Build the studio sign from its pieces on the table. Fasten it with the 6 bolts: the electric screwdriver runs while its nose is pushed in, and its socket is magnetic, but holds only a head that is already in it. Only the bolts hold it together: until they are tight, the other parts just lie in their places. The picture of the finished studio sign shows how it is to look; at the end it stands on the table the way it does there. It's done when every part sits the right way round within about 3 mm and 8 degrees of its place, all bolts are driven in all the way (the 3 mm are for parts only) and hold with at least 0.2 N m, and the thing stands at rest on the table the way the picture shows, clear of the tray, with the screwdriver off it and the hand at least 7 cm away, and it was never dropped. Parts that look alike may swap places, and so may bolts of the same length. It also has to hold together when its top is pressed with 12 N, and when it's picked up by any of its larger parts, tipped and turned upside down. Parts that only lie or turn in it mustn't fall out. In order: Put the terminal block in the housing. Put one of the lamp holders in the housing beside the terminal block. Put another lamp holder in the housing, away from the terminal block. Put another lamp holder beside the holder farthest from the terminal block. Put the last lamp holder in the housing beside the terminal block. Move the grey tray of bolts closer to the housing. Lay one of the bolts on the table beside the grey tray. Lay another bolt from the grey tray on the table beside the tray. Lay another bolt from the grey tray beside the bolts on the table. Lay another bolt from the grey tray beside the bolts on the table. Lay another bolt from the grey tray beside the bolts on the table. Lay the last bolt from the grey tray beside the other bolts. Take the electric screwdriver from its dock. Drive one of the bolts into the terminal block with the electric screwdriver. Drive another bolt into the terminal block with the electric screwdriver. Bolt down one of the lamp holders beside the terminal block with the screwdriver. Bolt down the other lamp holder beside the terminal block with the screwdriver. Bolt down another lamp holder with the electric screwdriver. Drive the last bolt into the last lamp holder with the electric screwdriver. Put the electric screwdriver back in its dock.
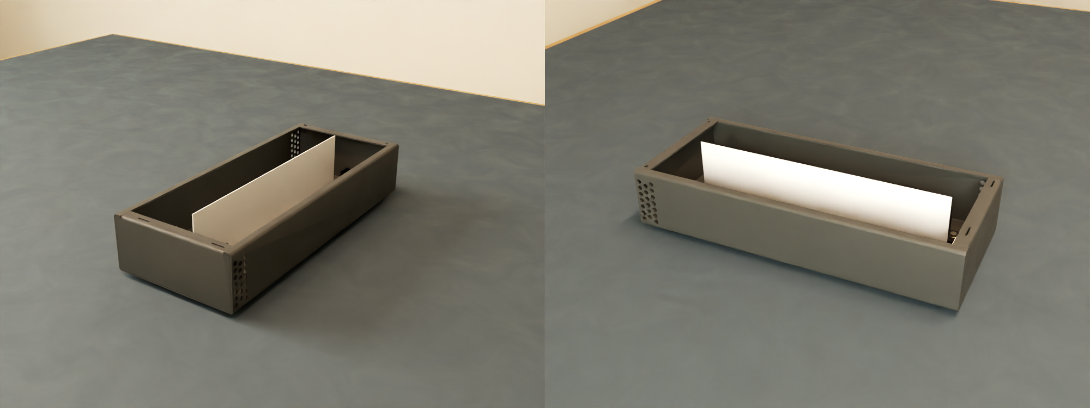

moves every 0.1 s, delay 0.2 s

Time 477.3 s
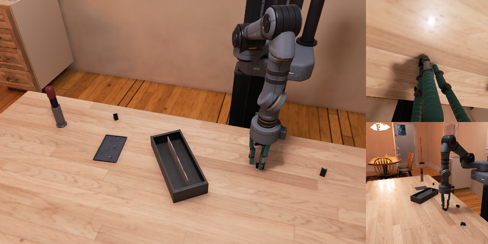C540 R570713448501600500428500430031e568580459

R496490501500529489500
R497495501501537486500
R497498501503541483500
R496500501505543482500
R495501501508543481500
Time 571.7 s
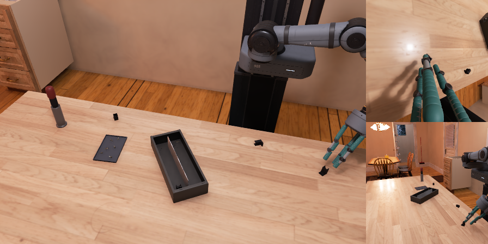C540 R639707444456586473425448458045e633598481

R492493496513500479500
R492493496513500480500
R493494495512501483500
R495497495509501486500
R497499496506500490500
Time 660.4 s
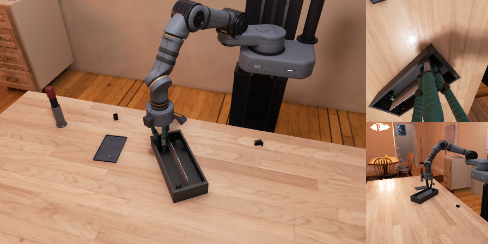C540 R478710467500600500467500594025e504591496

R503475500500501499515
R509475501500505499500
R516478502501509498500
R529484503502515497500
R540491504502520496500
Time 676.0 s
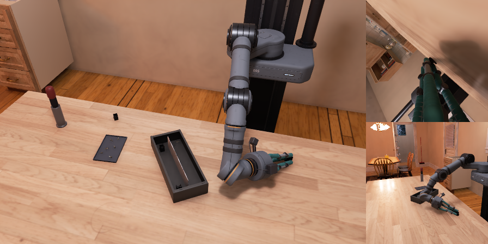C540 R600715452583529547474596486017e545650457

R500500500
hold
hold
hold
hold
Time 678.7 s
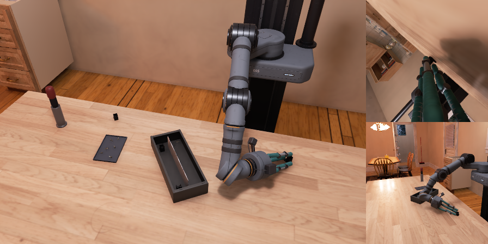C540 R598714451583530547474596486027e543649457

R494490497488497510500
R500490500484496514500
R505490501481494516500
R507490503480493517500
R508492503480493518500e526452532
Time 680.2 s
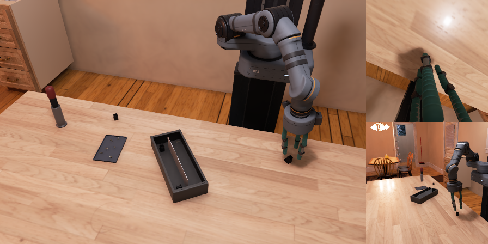C540 R603702451508600504447508416046e577593492

R501500500499498503500
hold
hold
hold
hold
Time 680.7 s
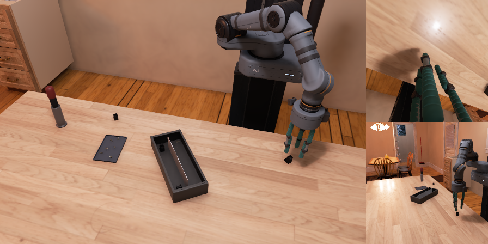C540 R604701451500600500450500413046e580591492

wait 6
R500501500
R500503500
R500506500500500500486e501500496
R500509500
R499513501
R499515501
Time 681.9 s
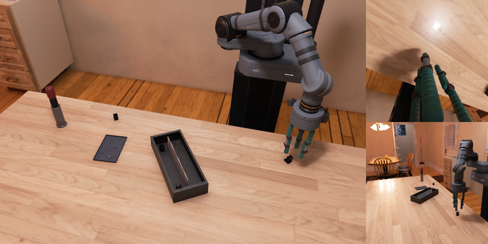C540 R604703452500600500450500413041e581592491

R499515501
R500514500
R500511500
R500507500
R500503499
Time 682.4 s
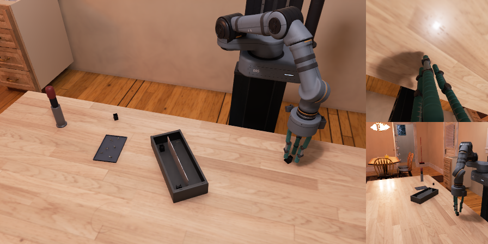C540 R603710452500600500450500413032e582596489

hold
R500501500
R500500500500500500485
hold
R500500500
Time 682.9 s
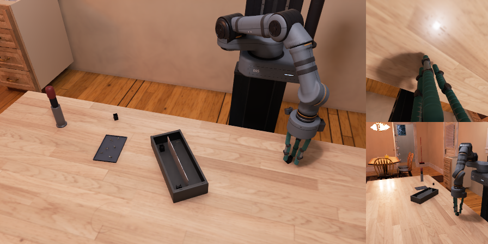C540 R603712452500600500450500413032e582597488

hold
hold
hold
R500500500500500500493
R500500500500500500504
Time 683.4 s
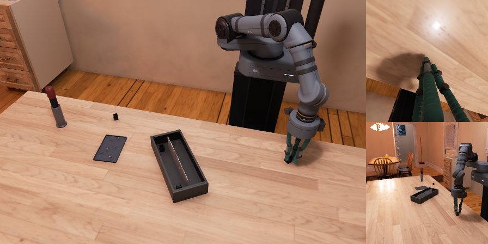C540 R603712452500600500450500413021e582597489

hold
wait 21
R500499500
R499496500
R497491500
R490486502500501500500
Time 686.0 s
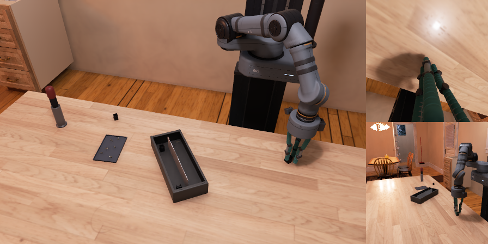C540 R603711452500600500450500413021e582597489

R480482504
R467479506500502500500
R456480508
R449482511501503500500
R446485511501503500500
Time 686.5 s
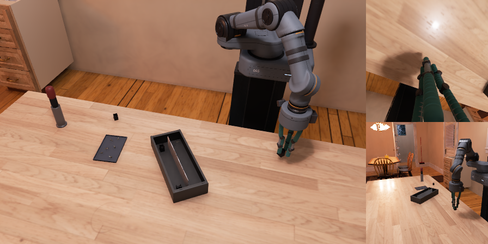C540 R590702454500600499448499414021e573587494

R444487509501503500500
R443489507501503501500
R443491508501503501500
R443492509500503501500
R443492509
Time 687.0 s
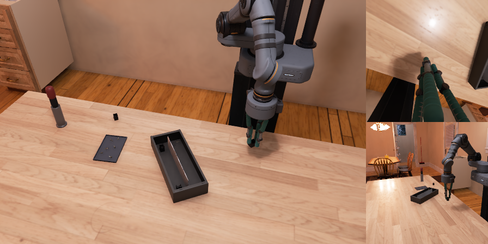C540 R560695459501600500444500417021e555579500

R443494509500503501500
R443497510e470501511
R444498511500503501500
R445498512500503500500
R445497511500503500500
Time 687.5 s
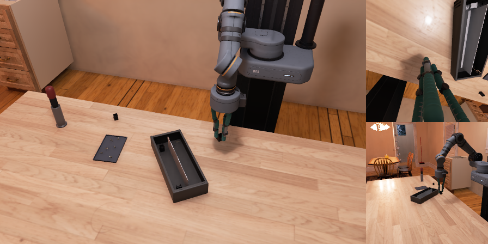C540 R529692464500600500440500420021e538578507

R444500510500503501500
R446501509500503501500
R451503508500503501500e474511505
R459503507
R471503506500501501500
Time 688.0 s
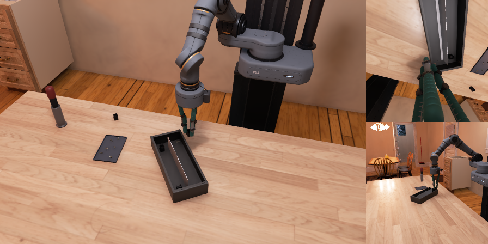C540 R503692469501600499436500423021e525580509

R483502503500501501500
R493500500
hold
R500500500
hold
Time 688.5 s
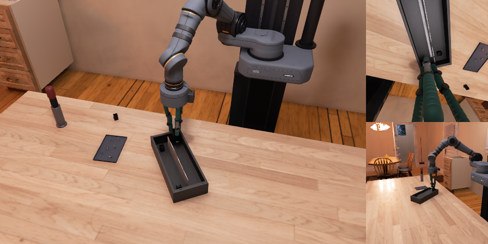C540 R492693471500600500434500424021e517583511

hold
hold
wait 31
R500502499
R500505499
R500509499
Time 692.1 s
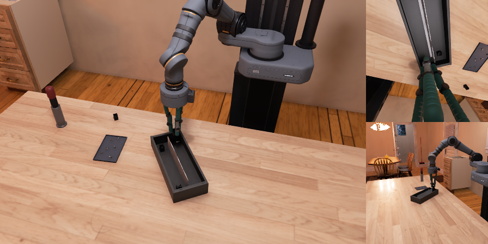C540 R492693471500600500435500424021e517583510

R500514499
R500518500
R500520500
R500520500
R500518500
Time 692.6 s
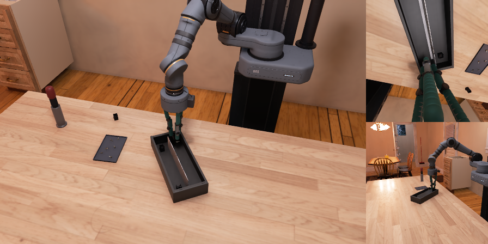C540 R492700471500600500434500424021e516588508

R499515500e498512499
R499512501
R500508501
R500504500
hold
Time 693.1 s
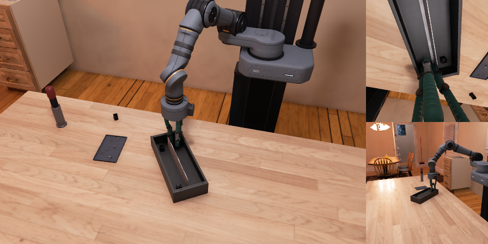C540 R492709471500600500435500424021e515593506

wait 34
R500501500
hold
R500502500
R501502500
R501503500
R500503500
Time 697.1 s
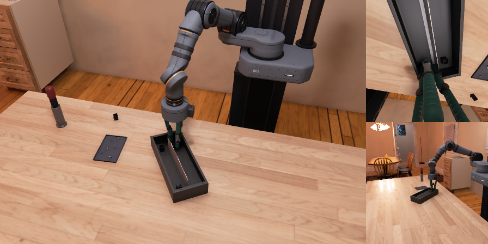C540 R492709471500600500434500424021e515594506

R500503500
R500503500
R500500500500500500500
hold
hold
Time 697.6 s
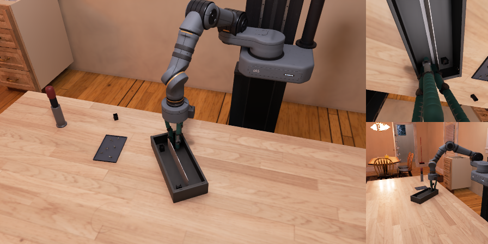C540 R492710471500600500435499424021e515594506

hold
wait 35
R500500500500500499514
R500500500500500499504
hold
hold
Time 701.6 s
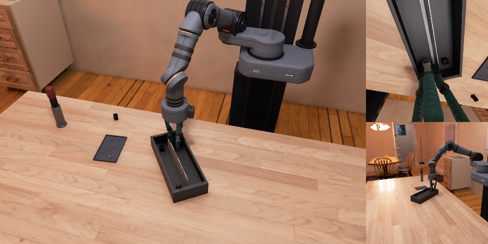C540 R492710471500600500434500425025e514594506

hold
hold
hold
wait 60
R499498500
R499495500
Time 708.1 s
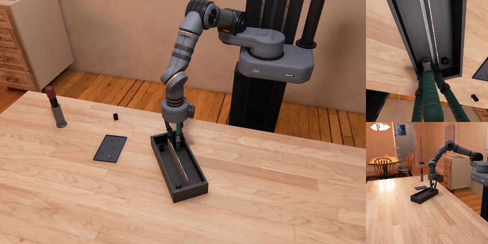C540 R492710471500600500434500425025e514594506

R499489499
R499483499
R499479500
R499475502500501500520
R494475506500505500500
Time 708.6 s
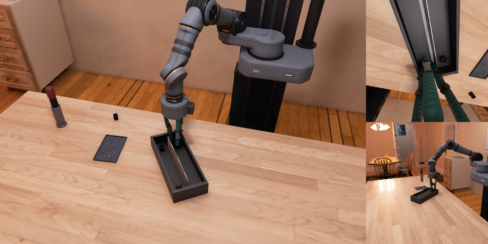C540 R492704471500600499434500424025e515590508

R487479510501511500500
R477485515501519500500
R469488520500526500500
R463492526500532500500
R458496529501536500500
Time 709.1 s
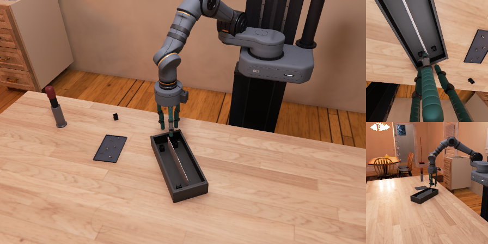C540 R483693477500600500417500445045e512584514

R455499529501537500500e477511518
R455500529500538500500
R454501531500538501500
R454504532500537501500
R454507531500537501500
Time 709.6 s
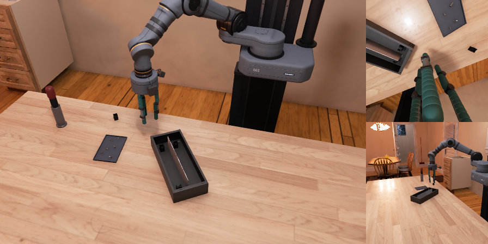C540 R459692493501600500401501511045e500589524

R455508531500537501500
R456509531501536501500
R457511530501536501500
R460512525500533501500
R464512522500528501500e481535506
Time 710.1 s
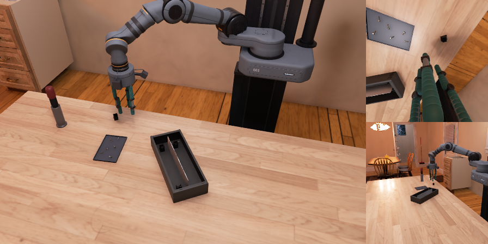C540 R435696510501600501430500572045e485601530

R473510517500520501500
R482508511501513501500
R490504505501506502500
R496502502
R498500501500500501500
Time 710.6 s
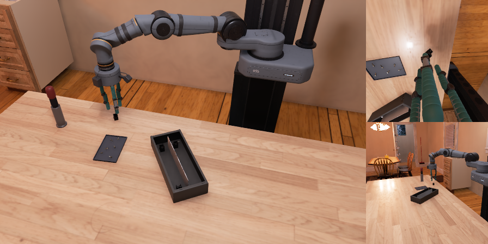C540 R423701518501600500458500591045e479614532

hold
hold
hold
hold
hold
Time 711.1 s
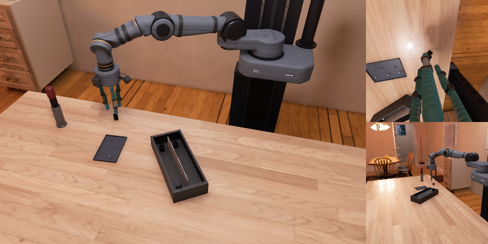C540 R423701518500600500459500591045e478615532

hold
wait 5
R500502500
R500505500500500500486
R500509500
R500513501
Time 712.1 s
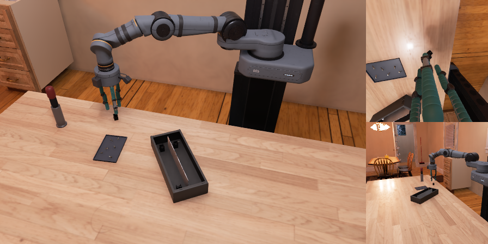C540 R423702519500600500459500591044e478615532

R500515501
R499515501
R499514501
R500512501
R500508500
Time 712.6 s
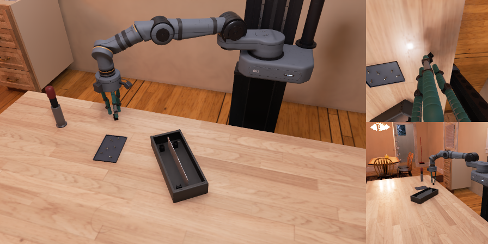C540 R423710519500600500459500591031e478620532

R500505500
hold
R500501500
hold
R500500500500500500485
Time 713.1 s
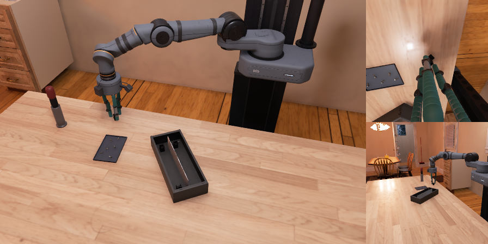C540 R423712519500600500459500591031e478622532

hold
hold
hold
hold
hold
R500500500500500500505
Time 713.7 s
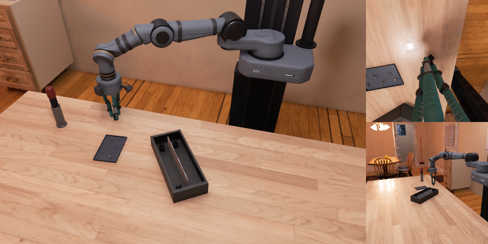C540 R423712519500600500459500591021e478622532

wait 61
R500497499
R502494499500499500500
R506488495500495500500
R511484490500490500500e506480500
R518482480500481500500
R526484472500473499500
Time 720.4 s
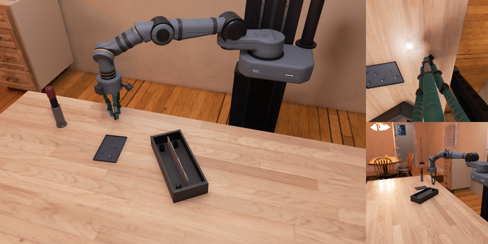C540 R424709517500600500454499589021e479616532

R533485464500467499500
R537486460500463499500
R539486459500461499500
R539486460500460499500
R539487459500460499500
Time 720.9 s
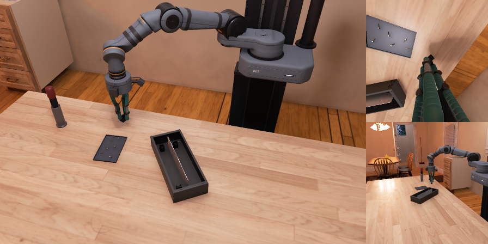C540 R440700500499600500413499550021e489601523

R538489457500460499500e521489477
R537492455500460499500
R537494455500460499500
R538495455500460499500
R539496457500460499500
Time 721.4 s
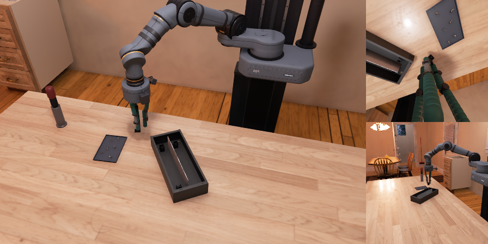C540 R460695477499600500403499477021e501594511

R540496457500460500500
R541497457500460500500
R540498455500460500500e522503471
R539498454500459500500
R539499456500459500500
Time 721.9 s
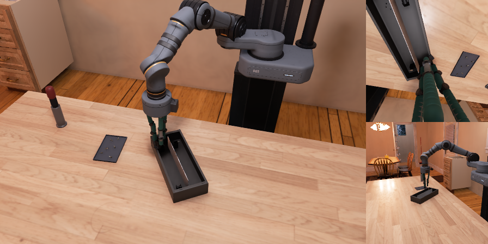C540 R482692454500600500444500417021e513592495

R539499457500460500500
R536501462500464499500
R531504468499468500500
R523505478499476500500
R517502485499484500500
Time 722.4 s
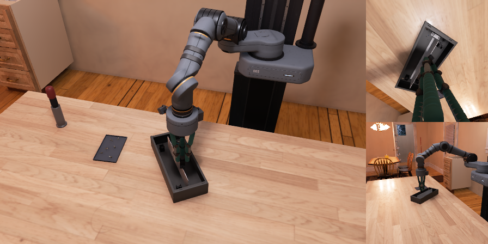C540 R500692433500600501508501400021e522594482

R509500492500492500500
hold
hold
hold
hold
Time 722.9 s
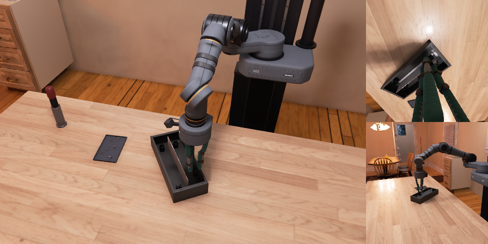C540 R508693425499600501534501406021e527596476

hold
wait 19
R500501500
R500503500
R500506500e499507502
R501510499
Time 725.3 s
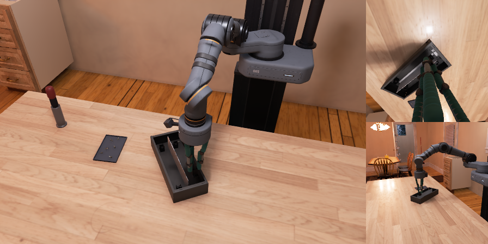C540 R508694426499600500533501406021e527596476

R501514500
R501517500
R500518500
R500519499
R500518499
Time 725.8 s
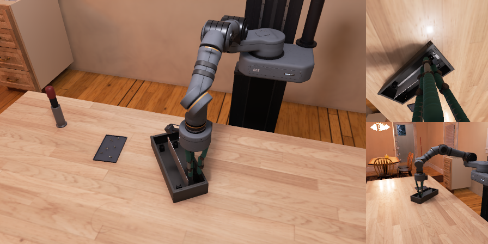C540 R508702425499600501533501406021e526601475

R500515499499500500500
R499511500
R499506500
R499503500
hold
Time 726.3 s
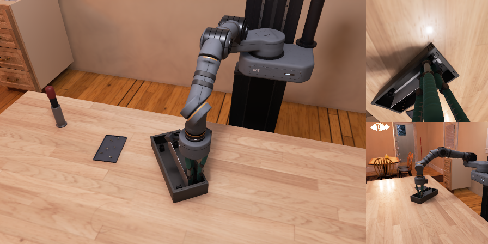C540 R508709425500600500533500406021e525606474

hold
R500500500
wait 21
R501501500
R501502500
hold
R500502500
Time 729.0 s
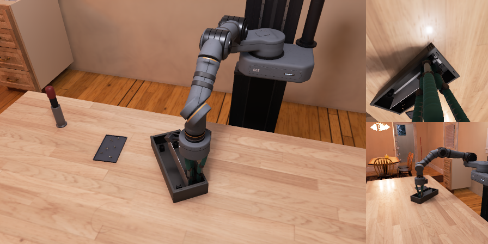C540 R508709425500600500533500406021e525606474

R499502500
R499502500
R500502499
R500502499
R500502499
